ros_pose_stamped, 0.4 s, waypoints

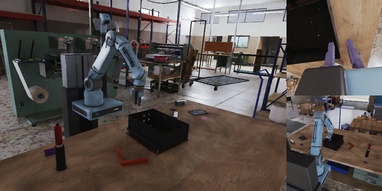R 532 43 176, 0 0 -100, -99 11 0, 26. Base. Camera 1325 -753 559, -66 70 -28, 72 70 4
pose: {position: {x: 0.5321, y: 0.0430, z: 0.1765}, orientation: {x: 0.666, y: -0.746, z: -0.001, w: 0.001}}
gripper: {position: 0.0265}
base: {forward: 0.0000, left: 0.0000, turn_left: 0.000}

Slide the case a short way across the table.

pose: {position: {x: 0.5395, y: 0.0533, z: 0.1209}, orientation: {x: 0.666, y: -0.746, z: 0.000, w: 0.002}}
